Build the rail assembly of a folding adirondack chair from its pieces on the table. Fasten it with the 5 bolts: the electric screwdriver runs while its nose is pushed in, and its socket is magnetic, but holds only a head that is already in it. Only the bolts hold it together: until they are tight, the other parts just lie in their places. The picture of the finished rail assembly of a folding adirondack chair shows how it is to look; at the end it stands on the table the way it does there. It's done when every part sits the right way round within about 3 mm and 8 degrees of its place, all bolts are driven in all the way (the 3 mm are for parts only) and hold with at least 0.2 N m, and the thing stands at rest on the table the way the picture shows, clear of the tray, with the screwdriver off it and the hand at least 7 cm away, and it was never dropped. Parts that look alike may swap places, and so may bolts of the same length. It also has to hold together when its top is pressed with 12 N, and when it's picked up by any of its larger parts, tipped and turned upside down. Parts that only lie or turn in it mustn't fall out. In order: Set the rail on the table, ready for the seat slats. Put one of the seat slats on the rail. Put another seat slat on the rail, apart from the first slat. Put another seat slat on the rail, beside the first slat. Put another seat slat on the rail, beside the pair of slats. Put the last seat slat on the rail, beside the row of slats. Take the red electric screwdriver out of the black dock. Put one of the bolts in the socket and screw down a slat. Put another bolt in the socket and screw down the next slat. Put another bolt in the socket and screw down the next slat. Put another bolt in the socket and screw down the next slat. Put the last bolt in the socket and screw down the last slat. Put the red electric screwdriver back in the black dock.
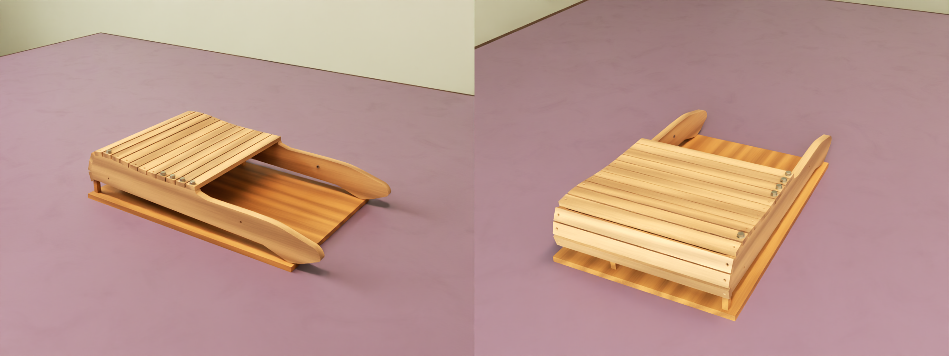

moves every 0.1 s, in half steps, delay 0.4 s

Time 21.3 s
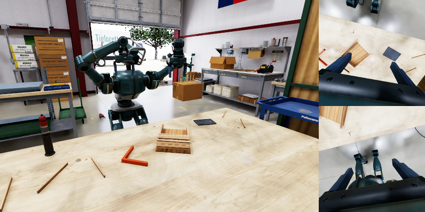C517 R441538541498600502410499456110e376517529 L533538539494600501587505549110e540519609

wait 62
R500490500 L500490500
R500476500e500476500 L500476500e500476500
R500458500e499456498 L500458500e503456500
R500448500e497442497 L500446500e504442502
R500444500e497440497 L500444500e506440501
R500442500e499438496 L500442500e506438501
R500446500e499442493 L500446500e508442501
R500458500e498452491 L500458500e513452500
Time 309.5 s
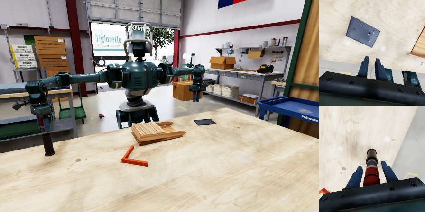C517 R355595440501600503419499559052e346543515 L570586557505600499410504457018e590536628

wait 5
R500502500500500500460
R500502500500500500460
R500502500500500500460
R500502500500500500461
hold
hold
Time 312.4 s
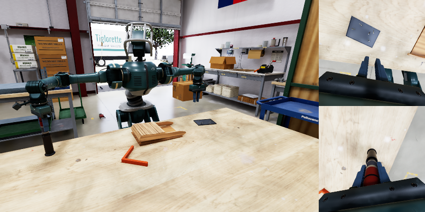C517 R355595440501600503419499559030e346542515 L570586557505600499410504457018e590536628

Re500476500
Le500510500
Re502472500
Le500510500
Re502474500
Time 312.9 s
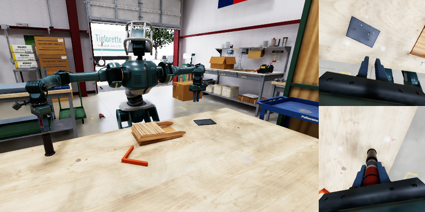C517 R355595440501600503419499559030e346540515 L570586557505600498410504457018e590535628

Le500512500
Re504470498
Le500512500
Re504466498
Re506470498 Le500510500
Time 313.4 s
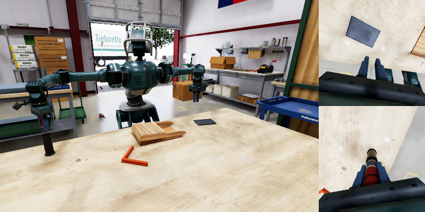C517 R355595440501600503419499559030e346537515 L570587557505600499410504457018e590535628

Re508464498
Re508478496 Le500510500
Re506472496
R500500500
R500494500
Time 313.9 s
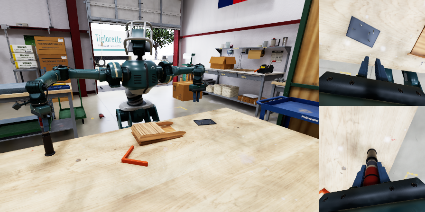C517 R355595440501600503419499559030e346531515 L570586557505600498410504457018e590535628

R500480500
R500460500e502484504
R498442500
R498432502
R498424502
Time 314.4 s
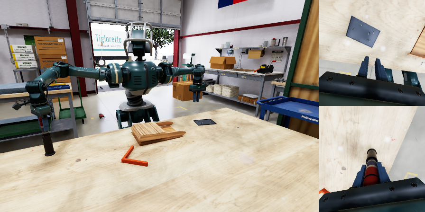C517 R355595440501600503419499559030e347526514 L570586557505600499410504457018e590536628

R498422500
R500420500
R500424500
R500434500
R500452500
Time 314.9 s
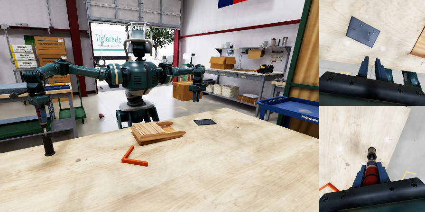C517 R355580440501600503419499559030e348522516 L570586557505600499410504457018e590536628

R506472502
R514488508
R528496514502498496500
R544500520504498494500
R564500528504498492500
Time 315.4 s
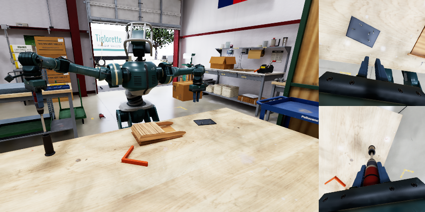C517 R355563440501600503419499559030e349520514 L570586557505600499410504457018e590536628

R580498536504498490500
R592498542506498488500
R598500543508498486500
R602500543508496486500
R602498543506496486500
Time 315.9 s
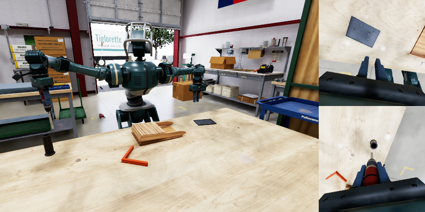C517 R364562444504600505419500558030e348519516 L570586557505600499410504457018e590536628

R602498545506496486500
R600500545508498486500e504512486
R598500543508498486500
R600498543506496486500
R600496543506496486500
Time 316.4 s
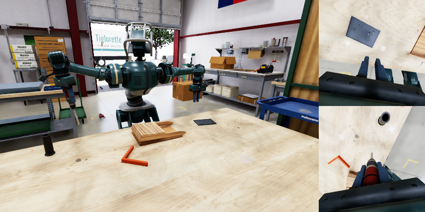C517 R389562455515598511417506556030e348520517 L570586557505600499410504457018e590536628

R600498545506498486500
R600498545506498484500
R602496545506498484500
R602496545506498484500
R602498545506498486500
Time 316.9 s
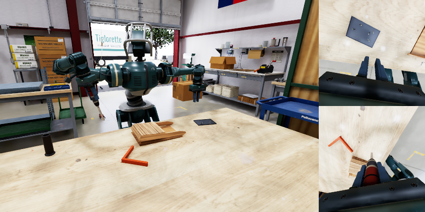C517 R415562466525595517417512554030e350522511 L570586557505600499410504457018e590536628

R600498543506496486500
R600496541506496484500
R600496541506498484500
R600498543506498484500
R598500541506498486500
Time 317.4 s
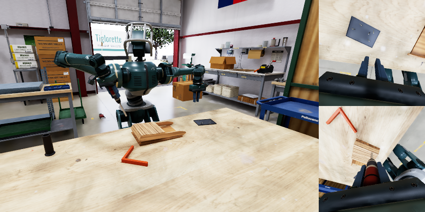C517 R441562479536591522418519553030e358509507 L570586557505600499410504457018e590536628

R590500538506498486500
R574502532504498488500
R556502526502500490500
R540504516502500494500
R526504508
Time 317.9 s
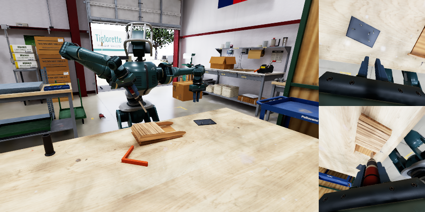C517 R467563490545585528419526552030e374498499 L570586557505600499410504457018e590536628

R512502502
R504500502500500498500
hold
hold
hold
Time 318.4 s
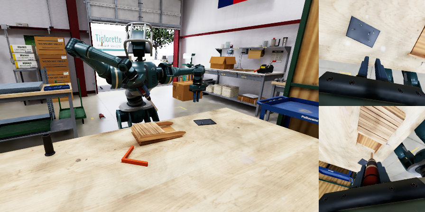C517 R481564496550581531420530552030e384494495 L570586557505600499410504457018e590536628

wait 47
E507500
E530500
E564500
E599500
E624500
E633500
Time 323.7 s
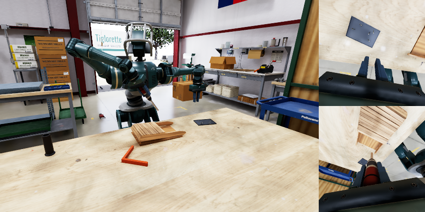C517 R482564496551581531420531552030e384494494 L570586557505600499410504457018e590536628

E626500
E603500
E568500
hold
hold
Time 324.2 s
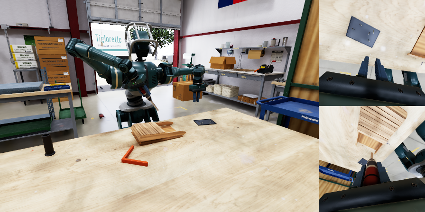C517 R482564496551581531420531552030e384494494 L570586557505600499410504457018e590536628

hold
hold
hold
hold
hold
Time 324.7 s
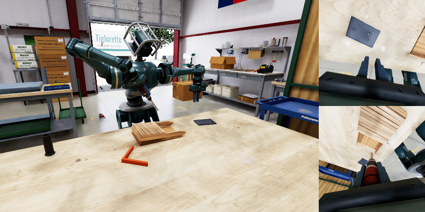C517 R482564496551581531420531552030e384494494 L570586557505600499410504457018e590536628

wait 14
L500500500500502500497
L502502499500508500500
L503506500500516500497
L504510499500528500497
L506512498500540500497
L509516495500554500500
L510518496500564500500
L510520496500570500500
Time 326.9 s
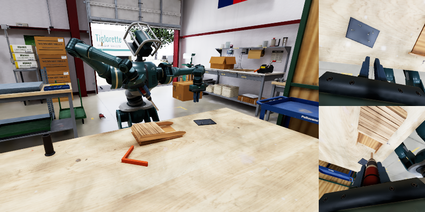C517 R482564496551581531420531552030e384494494 L570587557505600498407504462014e590536628

L510522496500574500500
L512522495500574500500
L512522495500574500500
L510522494500574500500
L510522494500574500500
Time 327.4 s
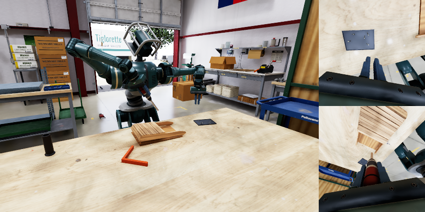C517 R482564496551581531420531552030e384494494 L574591556504600496401504511011e590537627

L512522495500574500500e500496497
L512522495500574500500
L510520496500574500500
L510522496500574500500
L512524495498572501500
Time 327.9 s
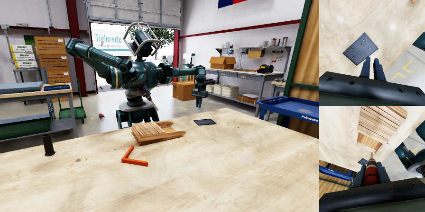C517 R482564496551581531420531552030e384494494 L578597554501600495429504570011e591538626

L512528495498568501500
L510534496500558500500
L506540498499546498500
L503546497499532498500
L503548500500520500500e504498483
